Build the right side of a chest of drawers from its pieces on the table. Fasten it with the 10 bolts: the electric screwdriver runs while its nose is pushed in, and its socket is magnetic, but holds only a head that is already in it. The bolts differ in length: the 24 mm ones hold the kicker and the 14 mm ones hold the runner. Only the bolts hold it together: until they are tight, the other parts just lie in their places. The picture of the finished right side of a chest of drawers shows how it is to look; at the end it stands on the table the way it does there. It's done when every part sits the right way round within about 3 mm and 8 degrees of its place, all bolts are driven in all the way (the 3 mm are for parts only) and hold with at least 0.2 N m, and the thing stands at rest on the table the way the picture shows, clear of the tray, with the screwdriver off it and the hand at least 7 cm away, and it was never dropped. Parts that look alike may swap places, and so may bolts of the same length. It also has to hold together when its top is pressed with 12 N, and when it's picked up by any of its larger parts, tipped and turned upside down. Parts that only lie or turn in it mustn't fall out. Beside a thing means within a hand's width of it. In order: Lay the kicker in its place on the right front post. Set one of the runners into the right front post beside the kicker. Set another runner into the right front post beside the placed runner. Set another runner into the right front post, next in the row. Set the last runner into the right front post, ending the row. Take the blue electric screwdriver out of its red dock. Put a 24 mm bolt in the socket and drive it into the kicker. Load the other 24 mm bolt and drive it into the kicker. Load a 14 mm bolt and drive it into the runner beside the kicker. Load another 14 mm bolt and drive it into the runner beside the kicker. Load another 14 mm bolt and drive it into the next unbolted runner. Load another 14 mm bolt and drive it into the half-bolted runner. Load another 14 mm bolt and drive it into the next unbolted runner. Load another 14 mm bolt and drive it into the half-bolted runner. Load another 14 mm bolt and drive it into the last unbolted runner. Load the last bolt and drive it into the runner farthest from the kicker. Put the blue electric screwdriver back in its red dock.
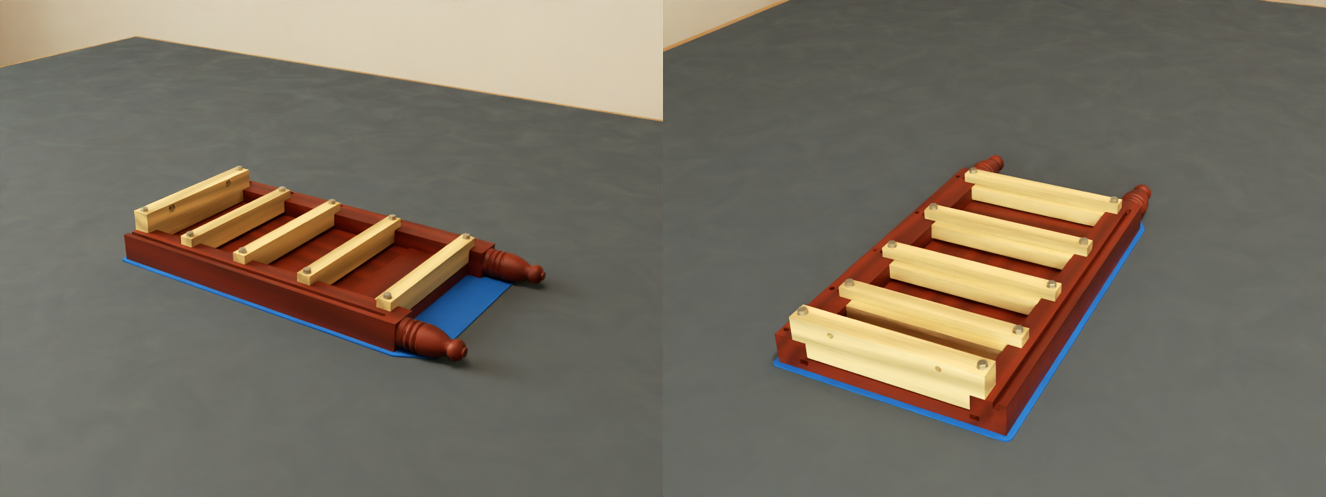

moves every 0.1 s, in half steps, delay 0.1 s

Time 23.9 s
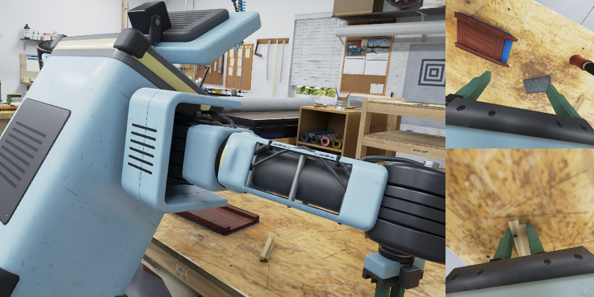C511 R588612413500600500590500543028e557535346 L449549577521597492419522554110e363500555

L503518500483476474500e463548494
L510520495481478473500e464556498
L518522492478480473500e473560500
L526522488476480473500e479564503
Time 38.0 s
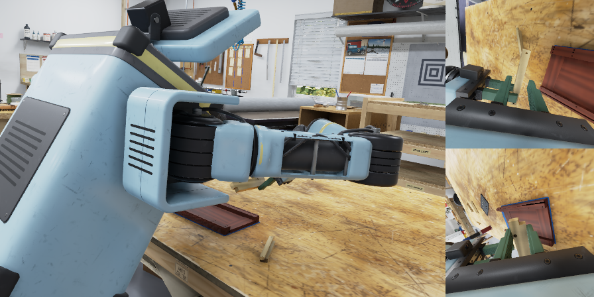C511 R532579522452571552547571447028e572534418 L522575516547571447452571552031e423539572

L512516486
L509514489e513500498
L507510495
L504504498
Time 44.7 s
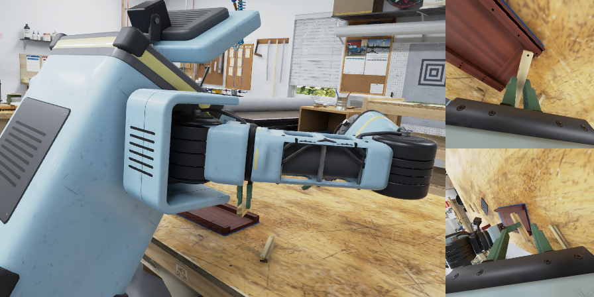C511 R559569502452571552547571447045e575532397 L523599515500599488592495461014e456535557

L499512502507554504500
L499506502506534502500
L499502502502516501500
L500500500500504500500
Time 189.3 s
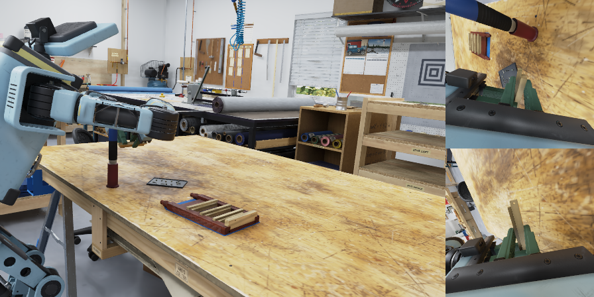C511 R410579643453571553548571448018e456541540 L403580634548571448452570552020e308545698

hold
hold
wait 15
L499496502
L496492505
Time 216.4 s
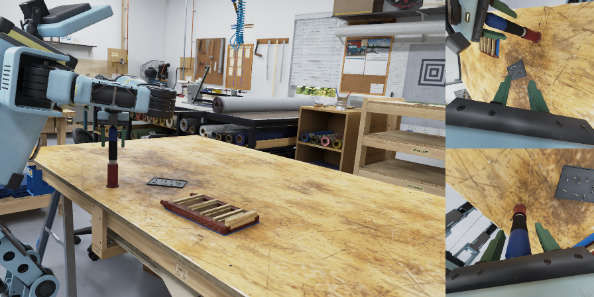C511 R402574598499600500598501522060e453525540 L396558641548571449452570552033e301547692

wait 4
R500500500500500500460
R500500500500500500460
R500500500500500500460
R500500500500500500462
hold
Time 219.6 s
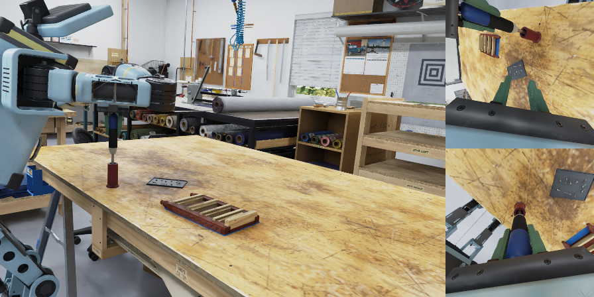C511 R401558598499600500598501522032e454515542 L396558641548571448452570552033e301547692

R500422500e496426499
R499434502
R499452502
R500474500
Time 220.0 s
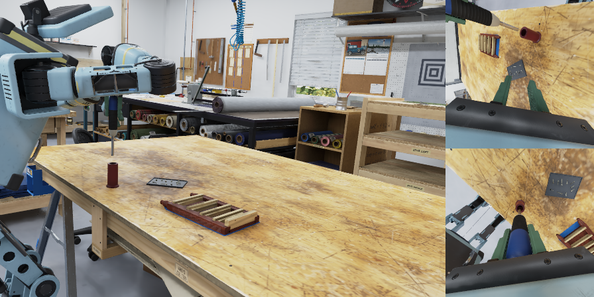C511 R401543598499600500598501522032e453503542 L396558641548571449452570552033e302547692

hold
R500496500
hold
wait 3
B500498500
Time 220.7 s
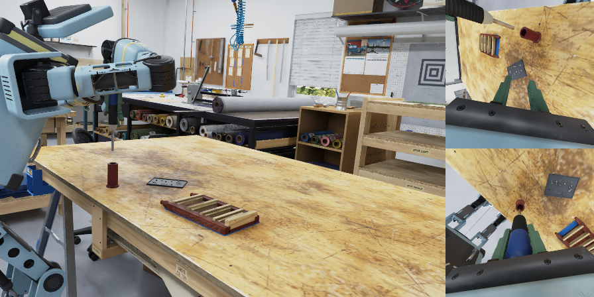C511 R401540598499600500598501522032e453503542 L396558641548571449452570552033e302547692

B500495500
B501490500
B501486500
B501482500
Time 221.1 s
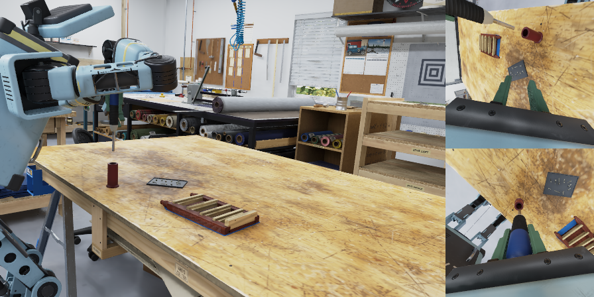C511 R404540595499600500598501522032e455503540 L399558639548571448452570552033e304547689

B501478500
B501475500
B501472501
B501470501
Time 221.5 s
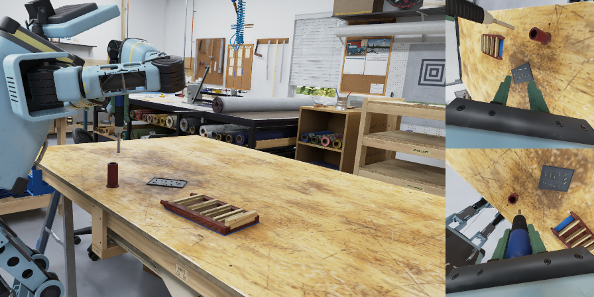C511 R412540587499600500598501522032e463503532 L406558631548571449452570552033e312547681

B502468500
B502465500
B502464500
B501463500
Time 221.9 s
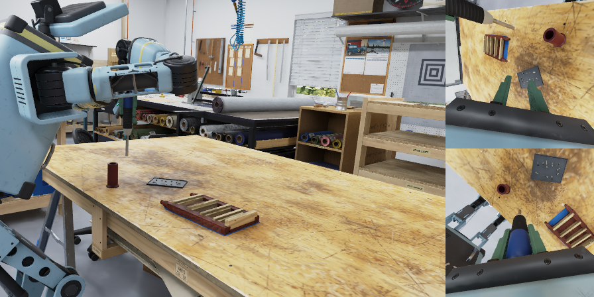C511 R422540576499600500598501522032e474503521 L417558620548571449452570552033e323547671

B501463500
B502463501
B502464501
B502464500
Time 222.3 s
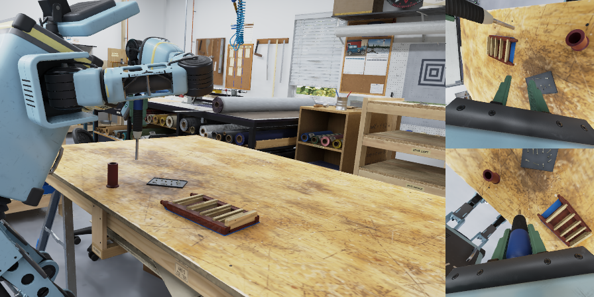C511 R434540565499600500598501522032e485503510 L429558609548571449452570552033e334547659

B502466500
B501468500
B501471500
B501473500
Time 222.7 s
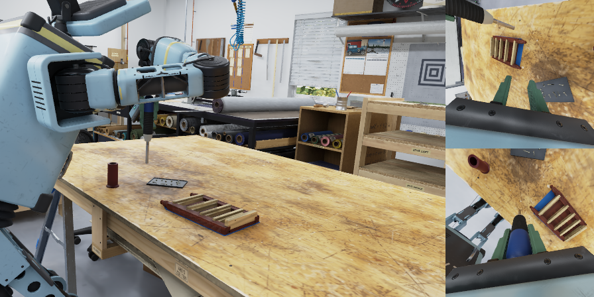C511 R444540554499600500598501522032e496503500 L439558598548571449452570552033e344547649

B501476501
B501480501
B501484500
B501488500
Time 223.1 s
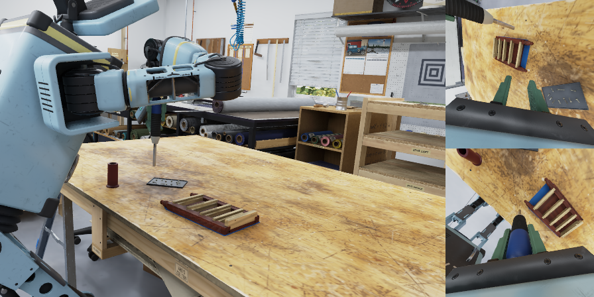C511 R451540548499600500597501522032e502503493 L445558592548571449452570552033e350547642

B501492500
B500496500
hold
hold
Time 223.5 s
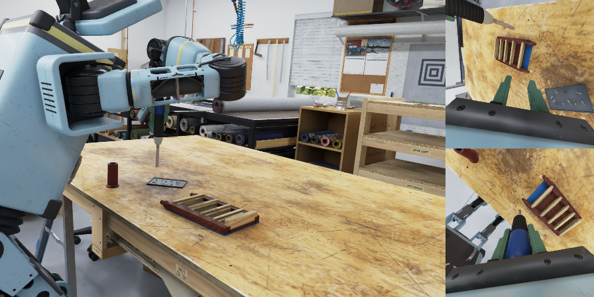C511 R452541546499600500597501522032e504503492 L447558590548571449452570552033e352547641

hold
hold
hold
R500498500
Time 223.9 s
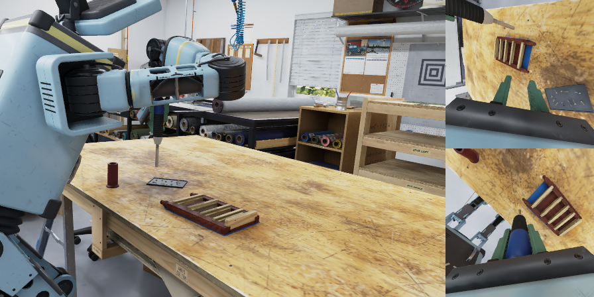C511 R452540547499600500597501522032e504503492 L447558590548571449452570552033e352547641

hold
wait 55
R502498501 L500502500502500501526
R512496505 L502510507502496507500
R526492510e502486486 L502520515504490517500
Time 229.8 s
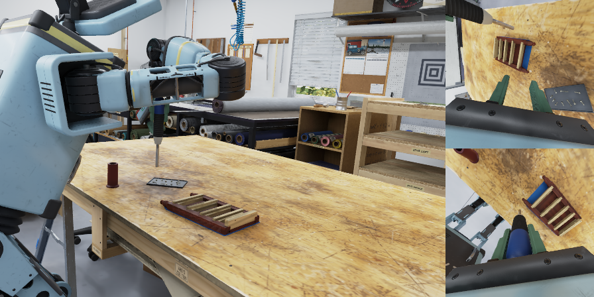C511 R453540547499600500597501522032e504503491 L447559591547573450449569552055e353547641

R546488517e503478476 L503538530509482529500
R564484521 L506554542512474537500
R577482528 L509558550517470541500
R580486530e500486484 L506564553520466544500
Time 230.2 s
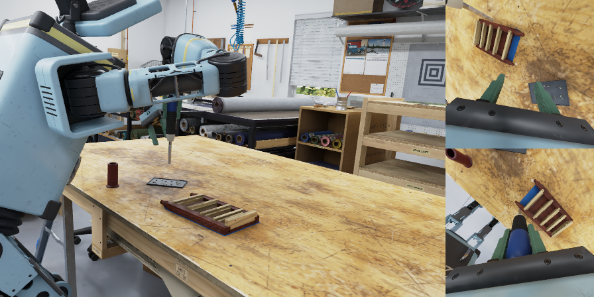C511 R466538552499600500597501522032e504501487 L448570600533587465425547546059e359544641

R580482530e496472486 L506558553522464541500
R580478530 L506558553524464540500e552486490
R580484530e499496504 L507562549525464538500
R581484529 L509560548526466534500
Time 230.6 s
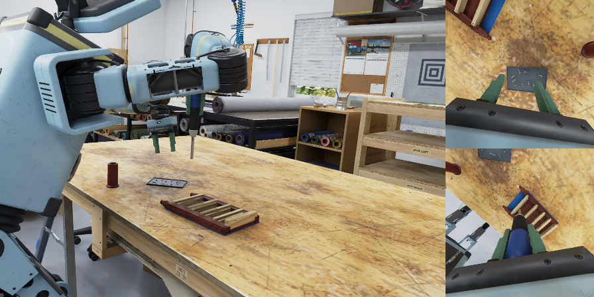C511 R484535558498600499597502522032e504499486 L450584611510599488405513527059e370541638

R576472529e492478509 L515536550523474520500
R564490524e492478512 L508542542514482515500
R547488520 L508524534508492507500
R531488514 L507510522
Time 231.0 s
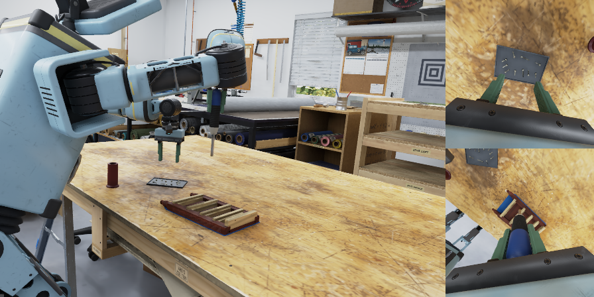C511 R499531563499600500597501522032e503494488 L453590621500600501401500514059e377539634

R514500505 L502510507
R504496501 L502500501
hold
hold
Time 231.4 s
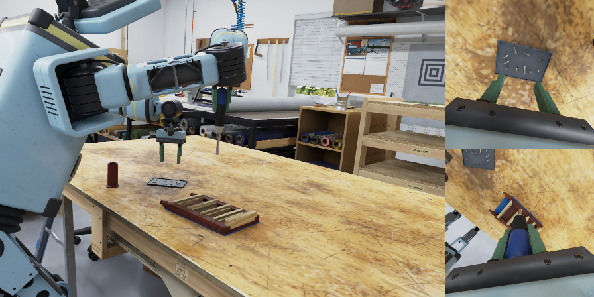C511 R501531564499600500597501522032e503494489 L453592622500600501401500514059e377540634

hold
hold
hold
hold
L500500500
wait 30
L498500499500508500460
L498502499500522500460
L497504497500544500460
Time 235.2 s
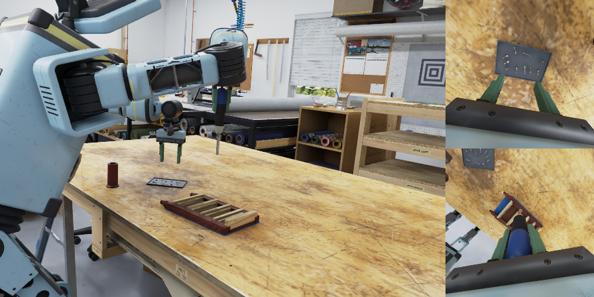C511 R501531564499600500597501522032e502494489 L453592622500600501402500519047e377540634

L497506495500568500468
L497508495500584500500
L495510493500590500500
L494510492500592500500
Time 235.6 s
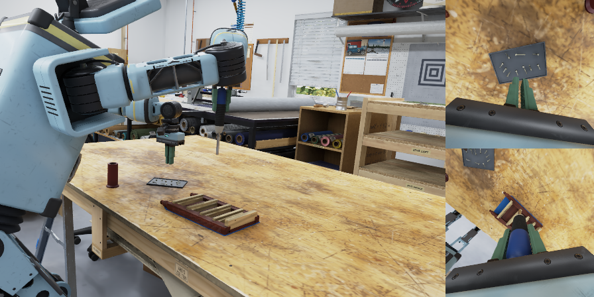C511 R501531564499600500597501522032e502494489 L452593621500600501426500567006e376539635

L494510495500594500500e498492509
Re498496499 L494510495500594500500
L494510495502594501500
L494506495500594500500
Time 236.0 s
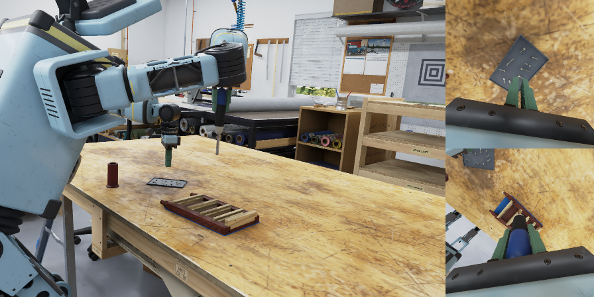C511 R501531564499600500597501522032e502494489 L451596619500600501488499599006e376539636

L494508492500594500500e496488502
L492510493500594500500
L495508493500594500500
L492512493500596500500
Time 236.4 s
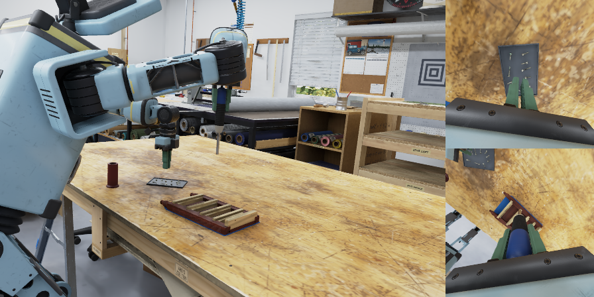C511 R501531564499600500597501522032e502493489 L450598618500600501557500582006e375537637

L495508493500594500500
L494508495500594500500e500490503
L494510492500594500500
L494510495500594500500
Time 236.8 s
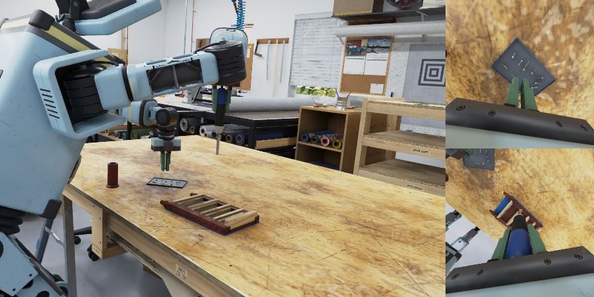C511 R501531564499600500597501522032e502493489 L448600617500600501597500524006e375536637

L495510496500594500500
L495508496500594500500e500492503
L494510495500594500500
L495510493500594500500
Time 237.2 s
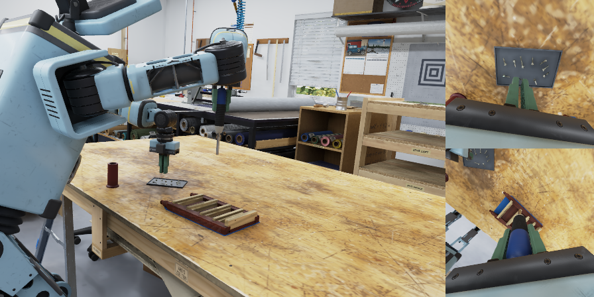C511 R501531564499600500597501522032e502494489 L447602615499600501589501453006e374535638

L494508492500594500500
L494508495500594500500e500490503
L495508496500594500500
L495508496500594500500
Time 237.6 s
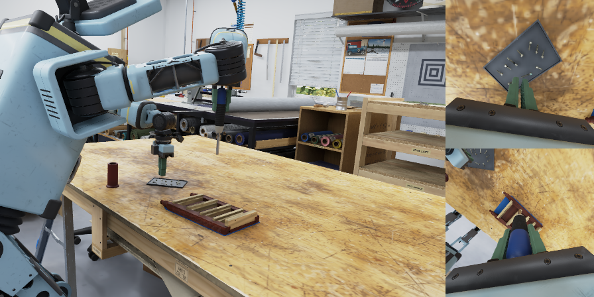C511 R501531564499600500597501522032e502494489 L446604614499600501536501407006e375533638

L495510493500590500500
L497508495500576500500
L498506493498552499500e510468501
L498502499500528500500e517440502
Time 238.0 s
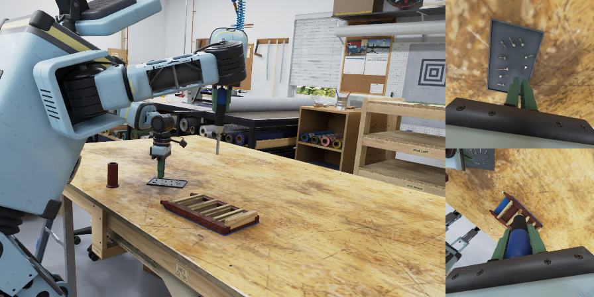C511 R501531564499600500597501522032e502493489 L445606613499600501475501403006e375531638

hold
L499500502
hold
hold
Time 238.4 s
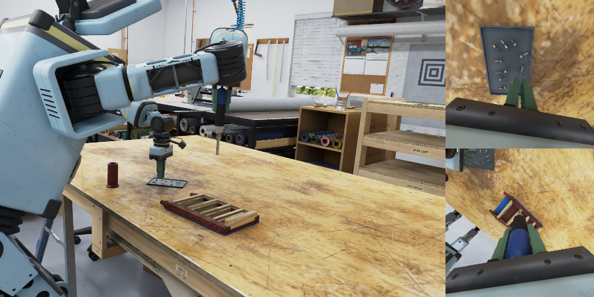C511 R501531564499600500597501522032e502493489 L445606613499600501467501406006e377526638

hold
hold
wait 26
L500502500e503494500
L501506498
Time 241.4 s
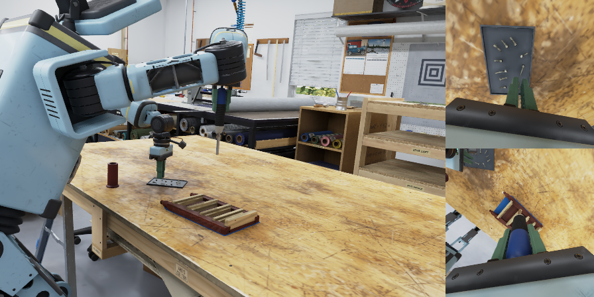C511 R501531564499600500597501522032e502494489 L445606613499600501467501405006e377526638

L505508497e508496497
L505508497
L507508498e512488495
L507508498e518478492
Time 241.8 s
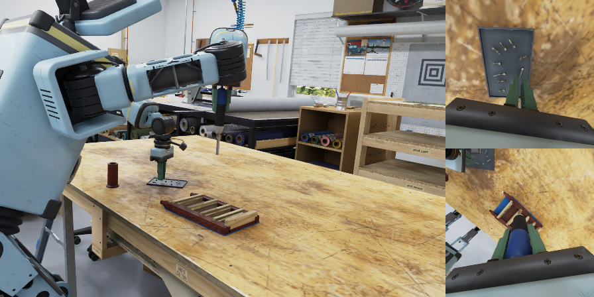C511 R501531564499600500597501522032e502494489 L446608612499600501467501405006e379524637

L507506498e518478492
L505508497e514486493
L504510498e511490494
L503508500
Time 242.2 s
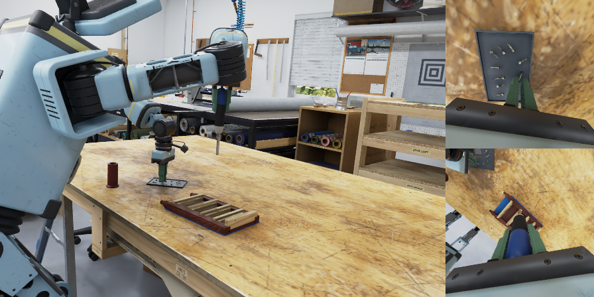C511 R501531564499600500597501522032e502494489 L448610612499600501467501405006e383521635

L500510500e505496497
L498512499
L501510498
L501508498
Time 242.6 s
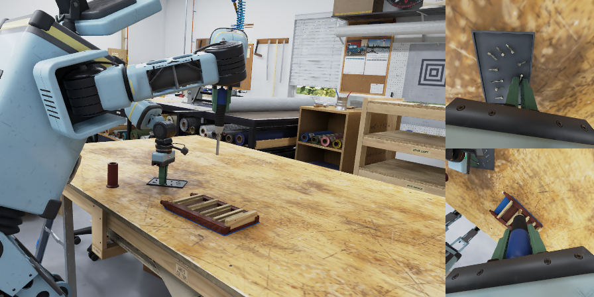C511 R501531564499600500597501522032e502494489 L448612612499600501467501405006e384521635

L500508500e504498498
L500500500
hold
hold
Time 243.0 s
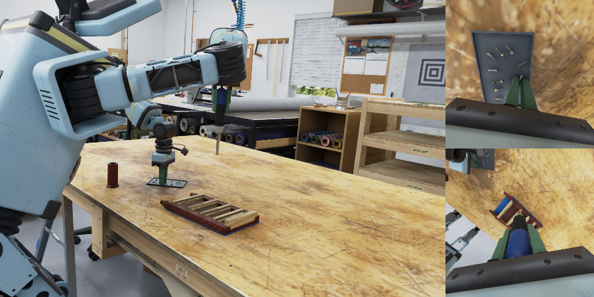C511 R501531564499600500597501522032e502494489 L448612612499600501467501405006e384520635

hold
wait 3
L498500499500500500497
hold
hold
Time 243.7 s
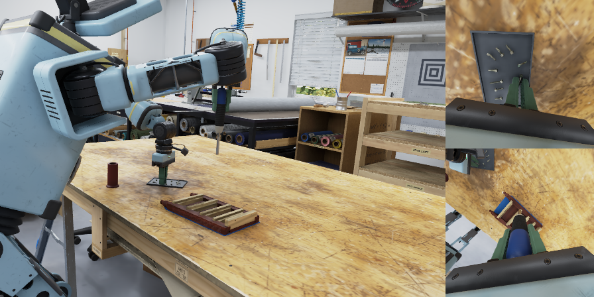C511 R501531564499600500597501522032e502494489 L448612612499600501467501405002e384520635

L499500502
hold
hold
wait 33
R497498503 L500496500
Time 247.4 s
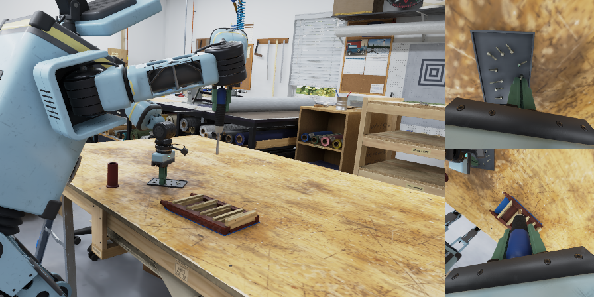C511 R501531564499600500597501522032e502494489 L447612612499600501467501405002e384520635

R493498508 L500490500
R484498515 L503480500500498497500
R475498526 L507472495501496490500
R467498535 L512468489504494480500
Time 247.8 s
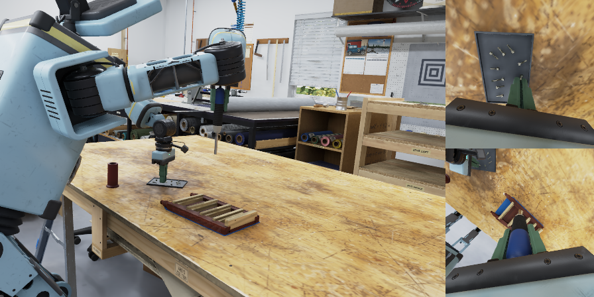C511 R498531567499600500597501522032e501493493 L448609611503600501469502405002e383518636

R460498542 L519468485506488468500
R455498545 L524472479507484458500
R455498545501500498500 L528472474507484453500
R456498547 L529472473504484450500
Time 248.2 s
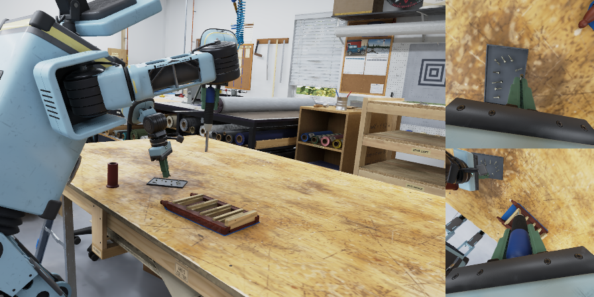C511 R489531577499600500597501522032e498493502 L453602607531595508481515403002e378515639

R458498548 L529470473502482449500
R462502541 L529470470501484448500
R469502532 L529470470501486448500
R479502521 L529470473501486448500
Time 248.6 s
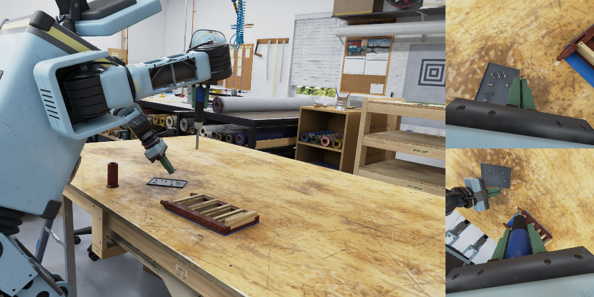C511 R480532586500600500597500522032e493492512 L460595600564576514500518402002e372524641

R488502511 L528466474499486446500
R496502505 L525464474498488445500
L522464474497490446500
L524464473495492445500
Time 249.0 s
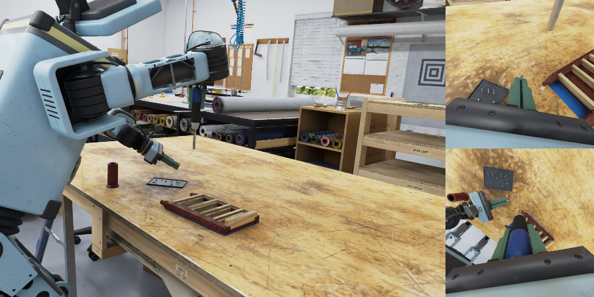C511 R479532588500600500597500522032e492493513 L465587594587545519515512402002e368541639

L524464473495492445500
L524468476495494451500
L526472480496496459500
L529476488498498469500
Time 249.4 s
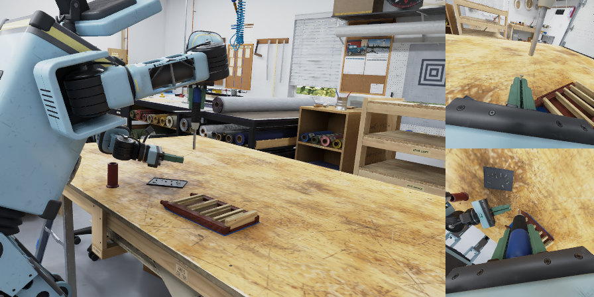C511 R479532588500600500597500522032e492493513 L471580589597512522522500402002e368555633

L532478497499500483500
L530486502500500494500
L523490504
L513494503
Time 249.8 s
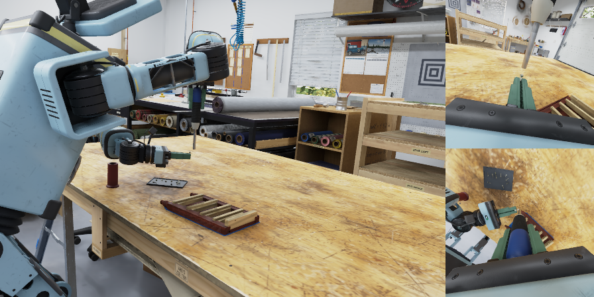C511 R479532588500600500597500522032e492493513 L477576588597504522522498402002e371556630

hold
hold
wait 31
R497498500
R493500499
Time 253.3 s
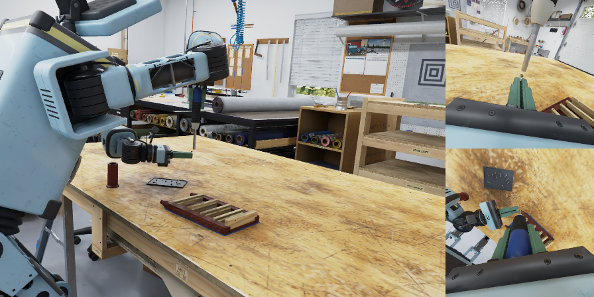C511 R479532588500600500597500522032e492493513 L478576589597504522522498402002e372556630

R491500498
R491500498 L500500500
R493500499e497494500
Le501496498
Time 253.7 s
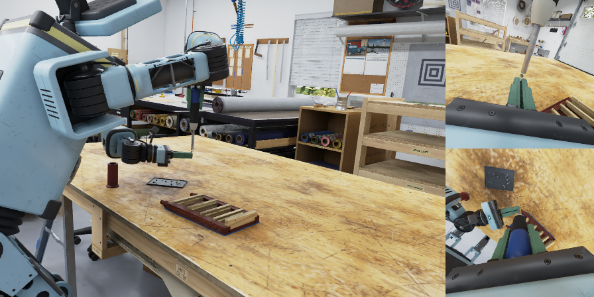C511 R477533588500600500597500522032e492492513 L478576588597504522522498402002e372556631

L500498500
R499494502
hold
hold
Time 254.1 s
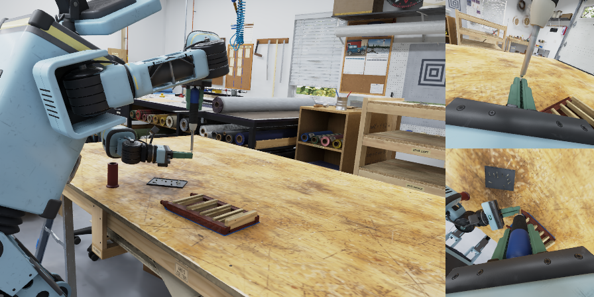C511 R477533588500600500597500522032e492491513 L478576588597504522522498402002e372555630

hold
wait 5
R501496498
hold
hold
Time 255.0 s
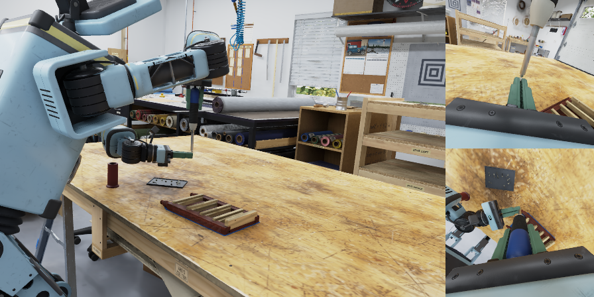C511 R477533588500600500597500522032e492491513 L478576589597504522522498402002e372555630

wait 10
R500502500
R500508500
R500510500
R500508500
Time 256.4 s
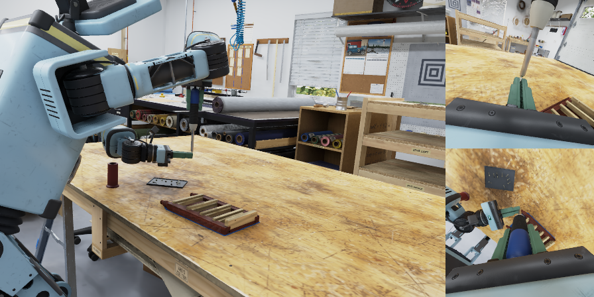C511 R477534588500600500597500522032e492492513 L478576589597505522522498403002e372555630

R500508500 L500496500
R501510498
R501514498
R501516498
